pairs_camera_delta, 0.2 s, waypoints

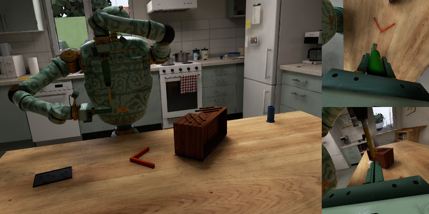R -225 13 1065, 98 -7 20, 21 26 -94, 2. L -226 -138 1021, 7 96 28, 20 26 -94, 35. Base. Camera 538, -7 -96 -28

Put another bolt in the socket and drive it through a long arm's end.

R: position x=+0 y=+0 z=+0 rotation rx=+0.0 ry=+0.0 rz=+0.0 grip=-2 | L: position x=+0 y=-1 z=+0 rotation rx=+0.1 ry=+0.0 rz=-0.1 grip=-10 | base forward=+0 left=+0 turn_left=+0.0
